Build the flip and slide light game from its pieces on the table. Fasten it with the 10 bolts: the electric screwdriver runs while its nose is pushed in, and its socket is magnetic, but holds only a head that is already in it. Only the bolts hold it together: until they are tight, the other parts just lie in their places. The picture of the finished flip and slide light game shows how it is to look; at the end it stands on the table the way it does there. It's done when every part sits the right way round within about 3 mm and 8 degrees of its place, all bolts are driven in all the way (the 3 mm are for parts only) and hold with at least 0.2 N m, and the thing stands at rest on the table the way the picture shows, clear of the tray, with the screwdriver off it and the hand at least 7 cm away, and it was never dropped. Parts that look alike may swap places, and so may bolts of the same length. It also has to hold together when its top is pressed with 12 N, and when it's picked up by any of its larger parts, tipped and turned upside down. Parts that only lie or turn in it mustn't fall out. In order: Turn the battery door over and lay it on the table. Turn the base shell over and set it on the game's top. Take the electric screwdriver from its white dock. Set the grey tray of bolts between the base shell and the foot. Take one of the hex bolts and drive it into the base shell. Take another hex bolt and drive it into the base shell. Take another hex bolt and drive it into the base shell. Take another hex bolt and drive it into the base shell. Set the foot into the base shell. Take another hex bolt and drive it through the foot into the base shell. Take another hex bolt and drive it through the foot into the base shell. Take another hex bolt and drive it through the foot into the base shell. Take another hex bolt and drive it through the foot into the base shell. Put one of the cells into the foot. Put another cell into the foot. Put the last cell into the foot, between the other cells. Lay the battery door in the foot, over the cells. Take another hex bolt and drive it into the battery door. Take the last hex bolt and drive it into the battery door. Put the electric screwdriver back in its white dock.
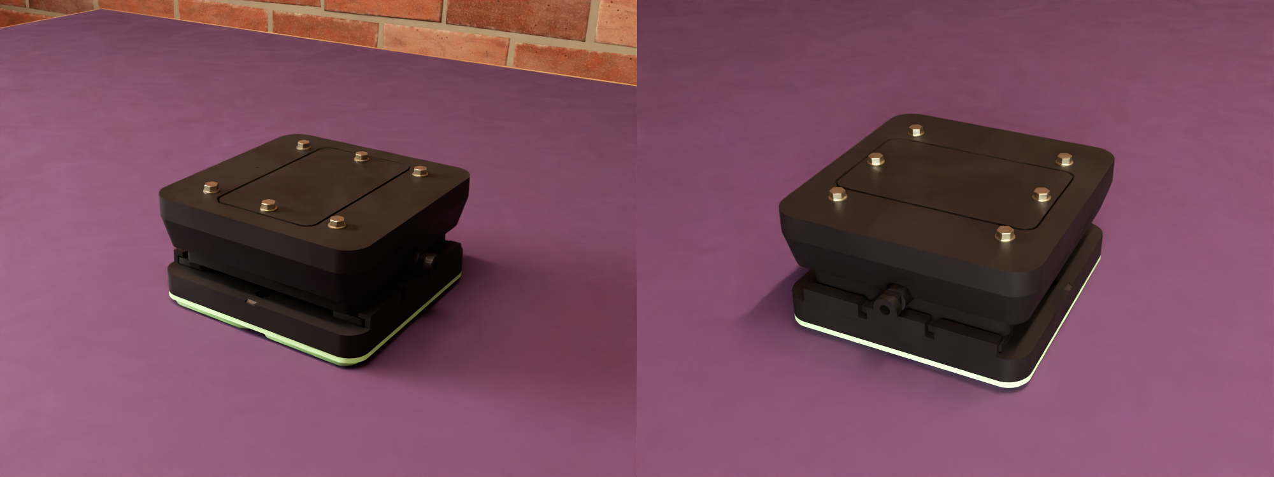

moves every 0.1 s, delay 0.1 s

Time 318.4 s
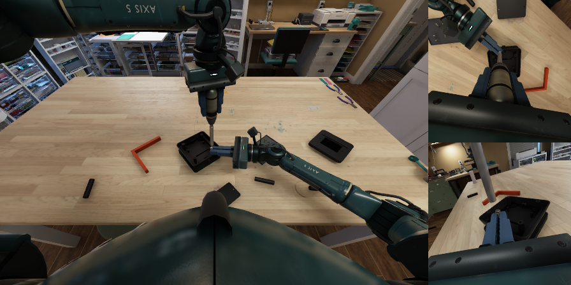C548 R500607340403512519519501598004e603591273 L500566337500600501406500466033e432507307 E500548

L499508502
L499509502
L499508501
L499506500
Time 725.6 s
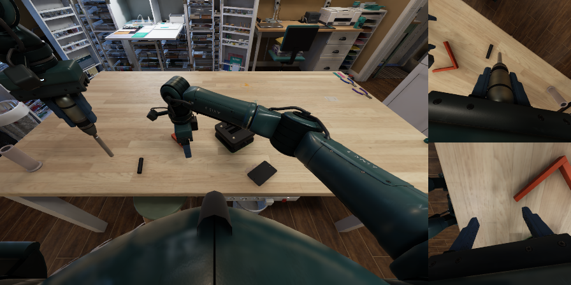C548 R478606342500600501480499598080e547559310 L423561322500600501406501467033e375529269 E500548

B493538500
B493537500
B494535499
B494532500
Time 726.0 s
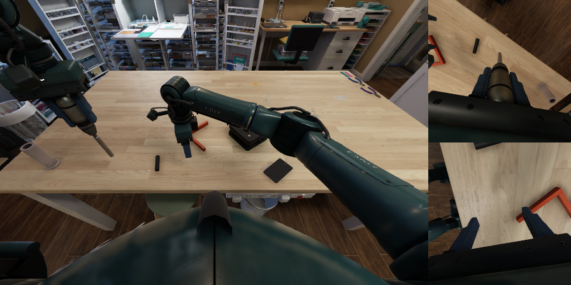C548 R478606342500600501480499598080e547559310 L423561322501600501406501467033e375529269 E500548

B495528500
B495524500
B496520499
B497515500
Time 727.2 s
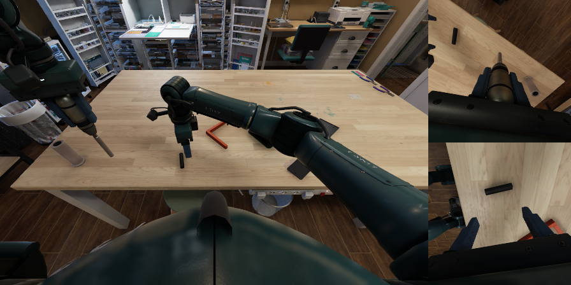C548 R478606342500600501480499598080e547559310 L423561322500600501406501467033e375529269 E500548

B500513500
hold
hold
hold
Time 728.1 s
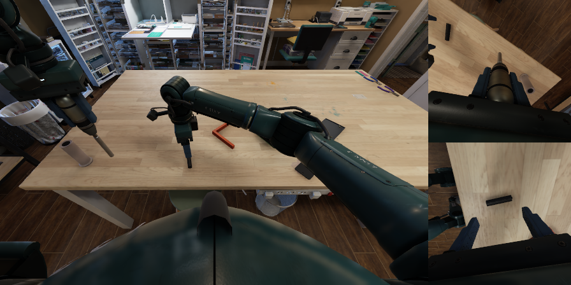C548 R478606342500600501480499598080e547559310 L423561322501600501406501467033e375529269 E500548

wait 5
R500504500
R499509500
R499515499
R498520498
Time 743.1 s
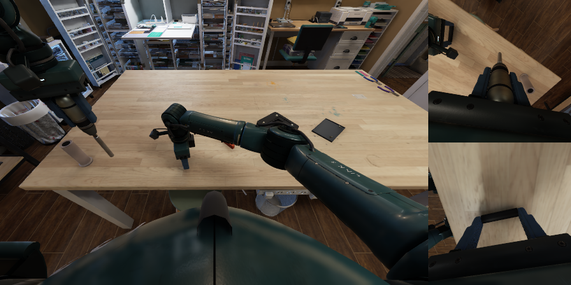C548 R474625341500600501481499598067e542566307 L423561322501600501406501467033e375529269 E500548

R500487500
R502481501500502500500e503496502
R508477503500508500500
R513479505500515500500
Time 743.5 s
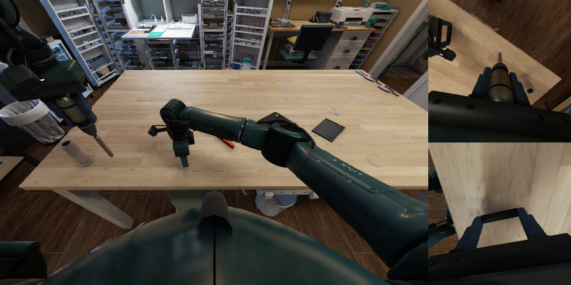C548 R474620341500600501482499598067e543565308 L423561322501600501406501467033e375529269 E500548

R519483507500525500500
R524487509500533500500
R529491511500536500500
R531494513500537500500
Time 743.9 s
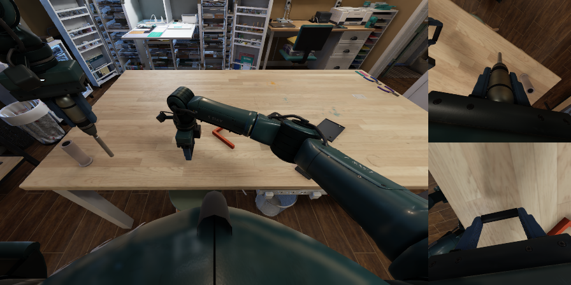C548 R481613344500600501515499599067e550564309 L423562322501600501406501467033e375529269 E500548

R532495513500538500500
R533494513500540500500
R532493512500540500500e520506498
R531493512499541500500
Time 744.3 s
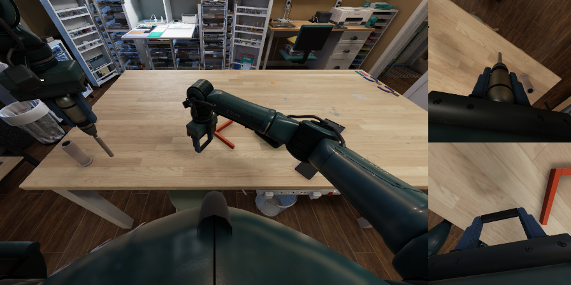C548 R495610349500600501564499576067e560565310 L423562322501600501406501467033e375529269 E500548

R531494513499541500500
R532495514500541499500
R532495512500540499500e520498499
R531495511500538500500
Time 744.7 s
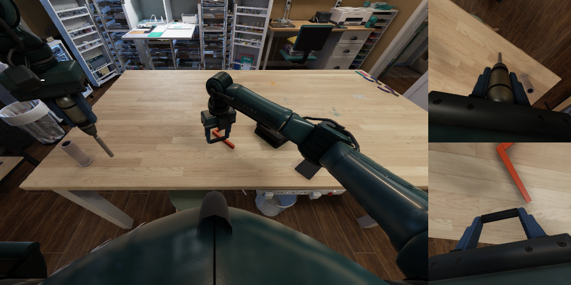C548 R509608354501600500596499528067e567567308 L423562322501600501406501467033e375529269 E500548

R532494511500537500500e521496498
R533495511500539500500
R532496511500540500500e521492498
R532496512500541499500
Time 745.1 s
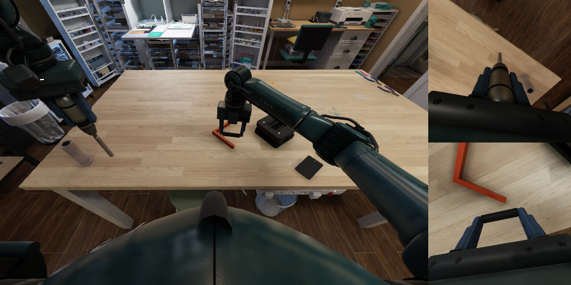C548 R523606358501600500596499473067e576565308 L423561322501600501406501467033e375529269 E500548

R531494513500539499500
R530494512500538500500
R532493511500538500500
R534493510500539500500
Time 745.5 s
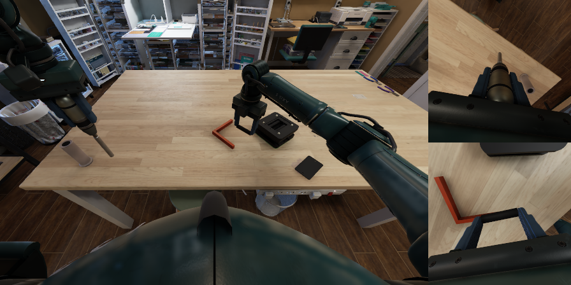C548 R536604362501600499566499425067e582563307 L423562322501600501406501467033e375529269 E500548

R533492511500540500500
R532493512500541500500
R532492513500541499500
R532493513500540499500
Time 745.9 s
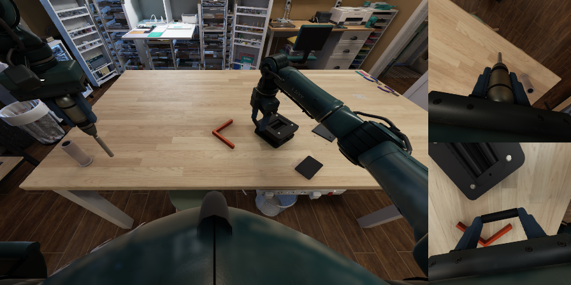C548 R549600366500600499514499401067e587562305 L423562322501600501406501467033e375529269 E500548

R531493512500540500500
R530494511501538500500
R529494512501538500500
R528495513500537500500
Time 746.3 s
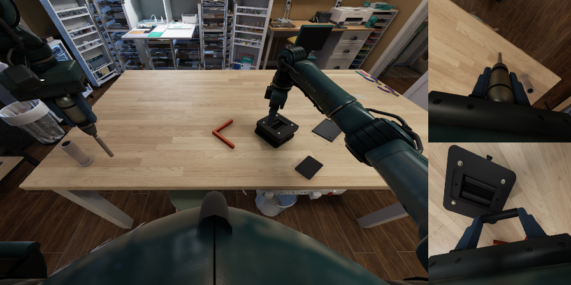C548 R562598371499600499459499409067e590560305 L423562322501600501406501467033e375529269 E500548

R525500512500533500500
R519508509500526499500
R512514505500516499500
R507516502500508500500
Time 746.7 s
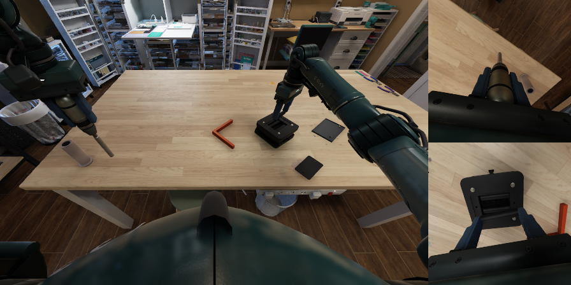C548 R571598375499600499422499438067e590558306 L423561322501600501406501467033e375529269 E500548

R503515500
R502512500
hold
R500502500
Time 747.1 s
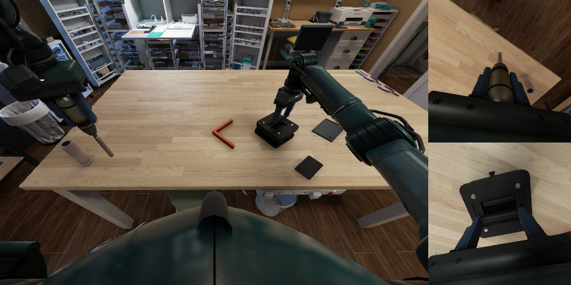C548 R573604376499600499417499444067e590560305 L423561322501600501406501467033e375529269 E500548

hold
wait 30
R500501500
R500503500
R500505500
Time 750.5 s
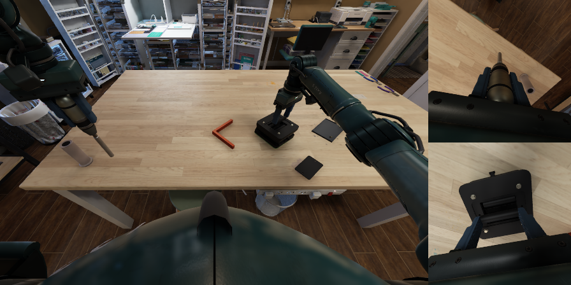C548 R573605376499600499418499443067e590560305 L423562322501600501406501467033e375529269 E500548

R499507500500501500500
R499509500
R499510500
R500510500
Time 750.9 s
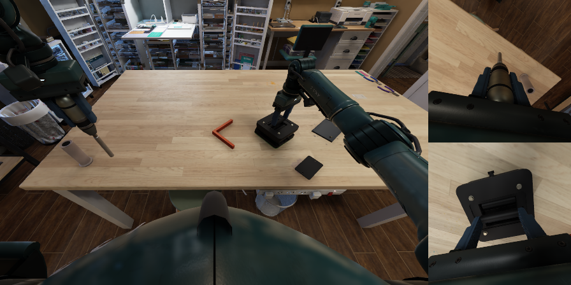C548 R573607376499600499417499444067e589561305 L423562322501600501406501467033e375529269 E500548

R501508500
R501507500
R500505500
R500503500500500500514
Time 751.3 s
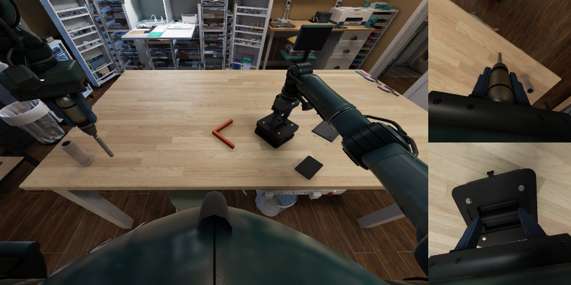C548 R573611376499600499417499444067e589563304 L423561322501600501406501467033e375529269 E500548

R500502499500500500509
hold
hold
hold
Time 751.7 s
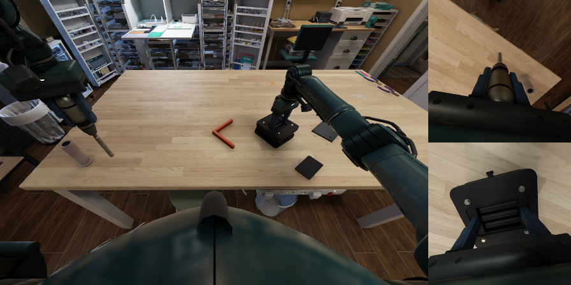C548 R573612376499600500417499444076e589563304 L423561322501600501406501467033e375529269 E500548

hold
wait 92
R500498501
R500495501
R501488498500497500500
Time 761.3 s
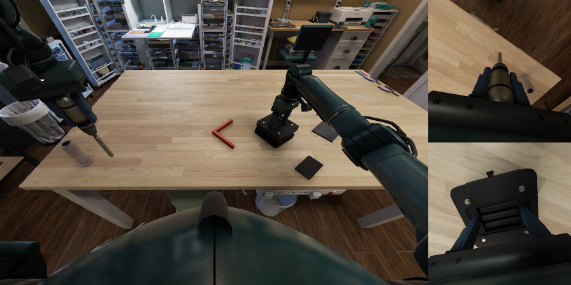C548 R573611376499600499417499444076e589563304 L423561322501600501406501467033e375529269 E500548

R503481493500493500503
R507478485500485500500
R511480477500476500496
R516485469500467500500
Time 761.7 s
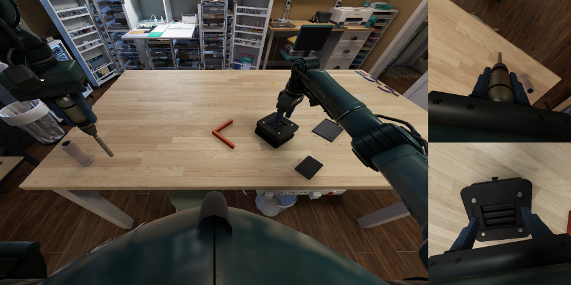C548 R575604372499600500427499432079e593562303 L423562322501600501406501467033e375529269 E500548

R519492464500462500500
R521499460499459500500
R521504457499459500500e540498465
R520508459499461500500
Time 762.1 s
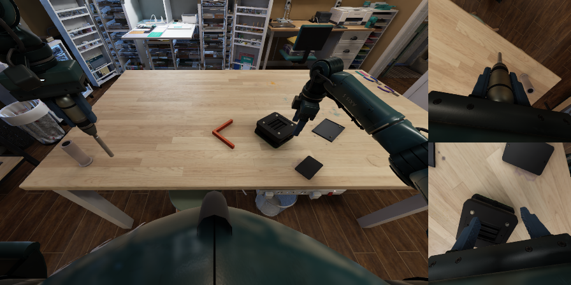C548 R583601357500600500472500404075e608563292 L423562322501600501406501467033e375529269 E500548

R520510463499462501500
R519513464499462501500
R518516463499462500500
R516521466500466500500
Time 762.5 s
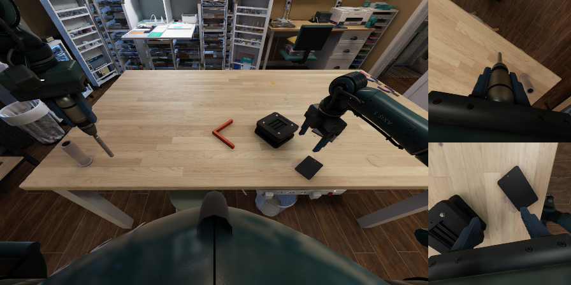C548 R592605342500600499527499404075e622562277 L423562322501600501406501467033e375529269 E500548

R514525474500472500500
R511527483499481500500
R506526491499490500500
R503520497500496500500
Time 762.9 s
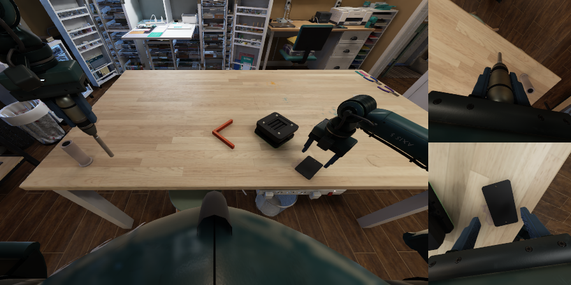C548 R597616332501600499559499419075e628560266 L423562322501600501406501467033e375529269 E500548

R501513499
R500506500
hold
hold
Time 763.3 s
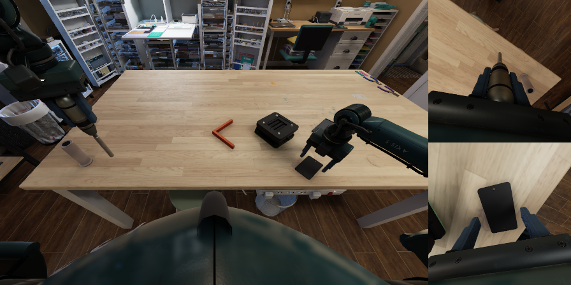C548 R598621332501600499560499420075e628562265 L423562322501600501406501467033e375529269 E500548

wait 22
R500501500
R499502500
R499505499
R499508499
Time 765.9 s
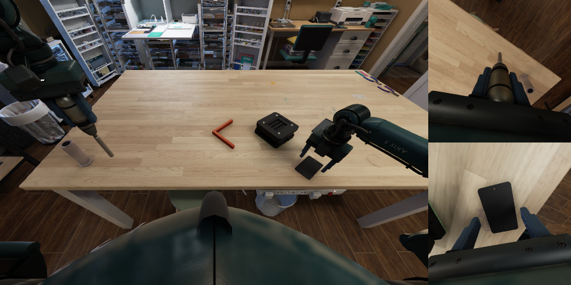C548 R598621332501600499560499420075e628562265 L423562322501600501406501467033e375529269 E500548

R500511499
R500512499
R500512500
R500509500
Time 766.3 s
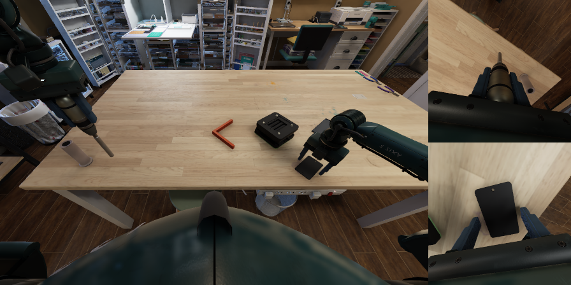C548 R597626332501600499560499420075e628563264 L423562322501600501406501467033e375529269 E500548

R500507500
R500504500
hold
R500500500500500500460
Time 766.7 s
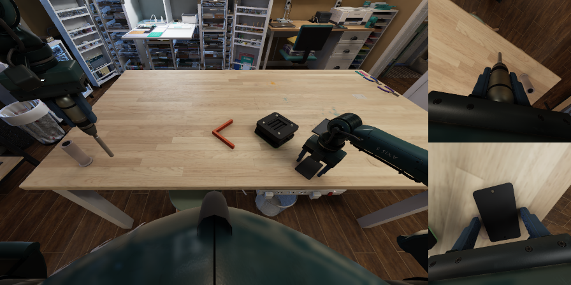C548 R597628332501600499560499420075e627564265 L423562322501600501406501467033e375529269 E500548

R500500499500500500460
R500500500500500500460
R500500500500500500460
R500500500500500500490
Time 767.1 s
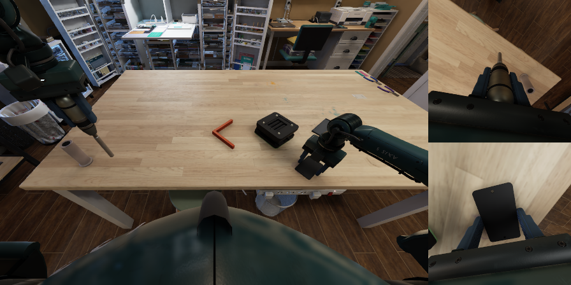C548 R597628332501600499560499420062e627564265 L423562322501600501406501467033e375529270 E500548

R500500500500500500490
R501500500500500500490
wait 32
R500499500
R500497500
R499493500
R499486500500499500500
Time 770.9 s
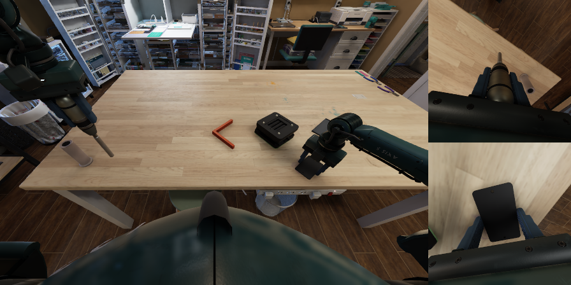C548 R598628332501600499560499420061e628564265 L423562322501600501406501467033e375529269 E500548

R498479499500498500500
R492472501500492500500
R483468503500485500500
R471467506500477500500
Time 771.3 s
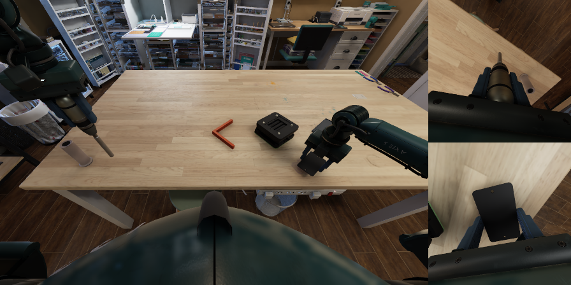C548 R596620332501600499564499423061e628562265 L423562322500600501406501467033e375529270 E500548

R463468507499471500500
R457470507499466500500
R456473506500464500500
R453478506500462501500
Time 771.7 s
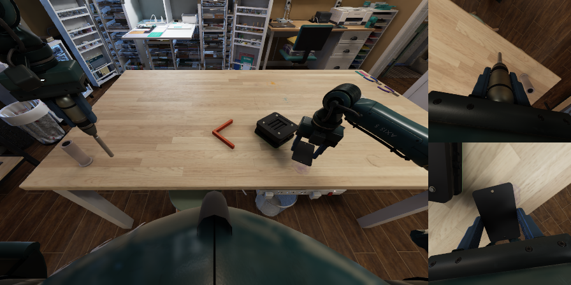C548 R582606335501600499589499454061e623562275 L423562322500600501406501467033e375529269 E500548

R451484506500461501500e478494532
R451490506500460500500e477490532
R453492507500461500500e476487530
R454493507500461501500e474487528
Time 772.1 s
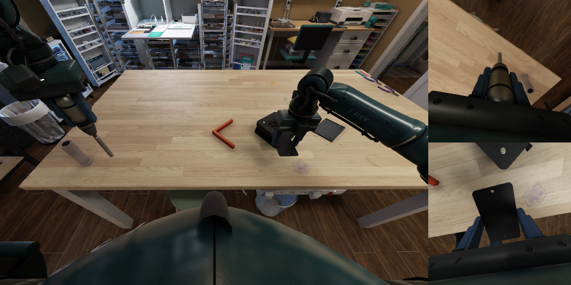C548 R562599338501600500600499508061e614559288 L423561322500600501406501467033e375529269 E500548

R457493508500462501500
R457494507500462501500
R453493506500461500500
R450491505500460500500e465483525
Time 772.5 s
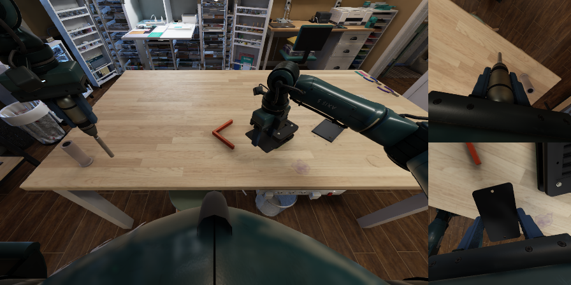C548 R543597342501600500580500560061e603556299 L423562322500600501406501467033e375529269 E500548

R450490505501460500500
R450492506501459501500
R450497506500460501500
R450503506500460500500
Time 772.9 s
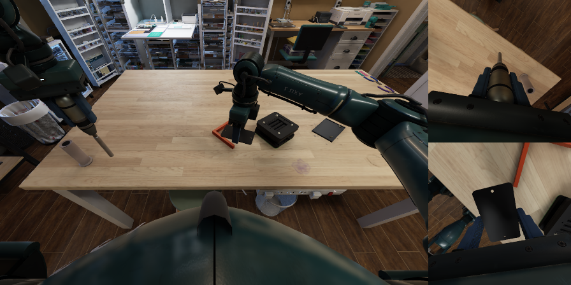C548 R521593345500600501534499594061e587550309 L423561322500600501406501467033e375529270 E500548

R451508506500460500500
R452514507500461501500
R453519508500462501500
R462520506501470501500
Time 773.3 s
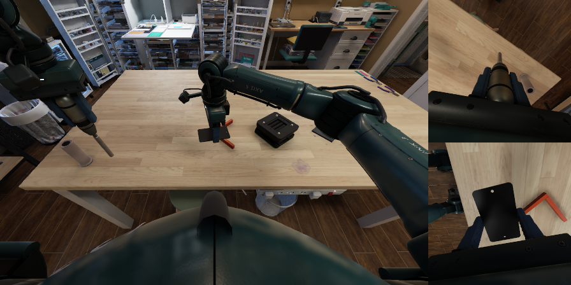C548 R499596347500600500477500597061e567549313 L423561322500600501406501467033e375529270 E500548

R473518504501478501500
R485514503501487500500
R493509502500494500500
hold
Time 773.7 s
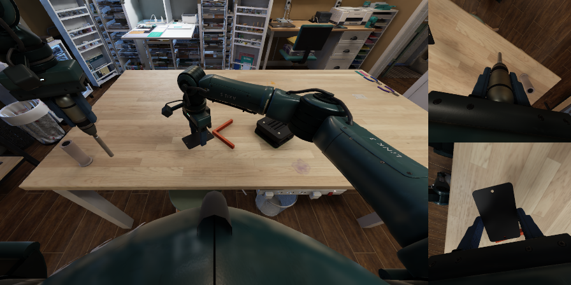C548 R487603349500600500446499584061e555550313 L423561322500600501406501467033e375529270 E500548

R501502500
hold
hold
hold
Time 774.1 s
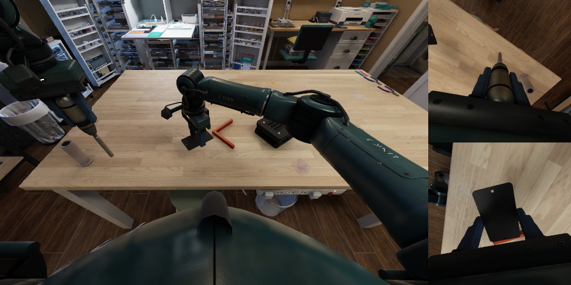C548 R486604349500600500444500583061e554551313 L423561322501600501406501467033e375529270 E500548

R500499500
B500495500
B500487501
B500479501
B500475501
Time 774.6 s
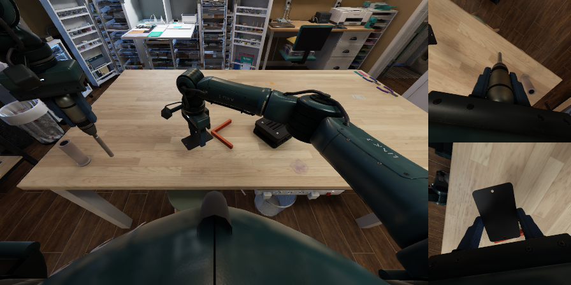C548 R486604349500600500444500583061e553551313 L423561322501600501406501467033e375529270 E500548

B500475501
B500481501
B500490501
B500496500
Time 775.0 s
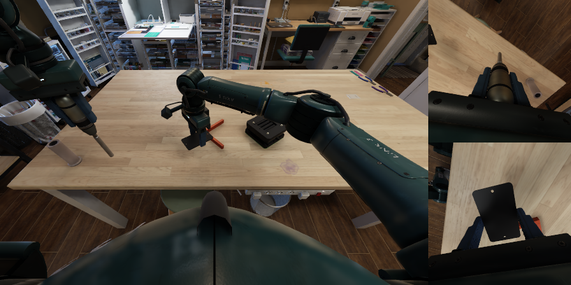C548 R486604349499600500445499583061e553551313 L423561322500600501406501467033e374529270 E500548

B501495500
B502490500
B503484500
B504480500
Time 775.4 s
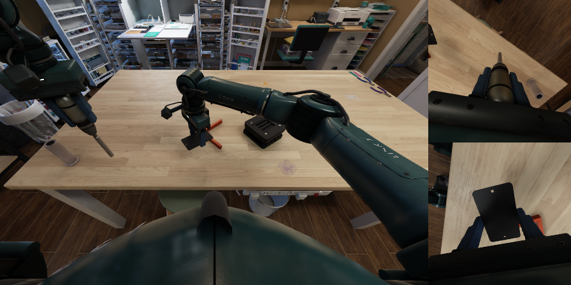C548 R486604349500600500444500583061e553551313 L423561322501600501406501467033e375529269 E500548

B505475500
B505471500
B506468500
B506465500
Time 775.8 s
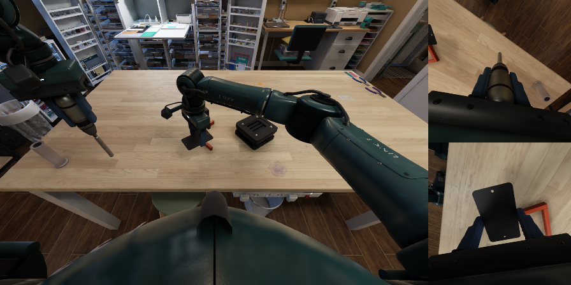C548 R486604349500600500445500583061e553551313 L423561322501600501406501467033e374529269 E500548

B507463500
B507462500
B507462500
B507462500
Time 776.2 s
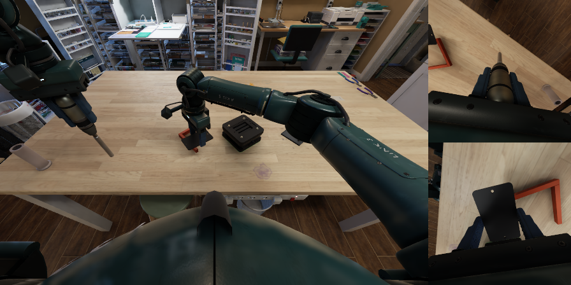C548 R486604349499600500445499583061e552551313 L423561322500600501406501467033e373529269 E500548

B507462500
B507464500
B506466500
B506468500
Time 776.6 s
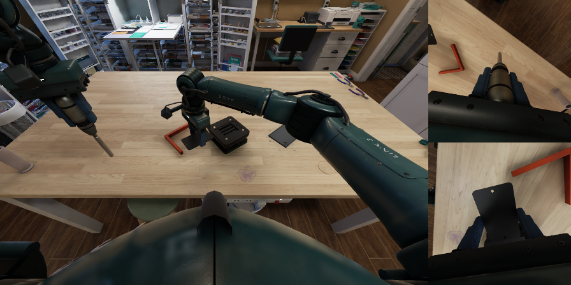C548 R486604349499600500445499583061e552551313 L423561322500600501406501467033e373529269 E500548

B505472500
B505476500
B504481500
B503485500
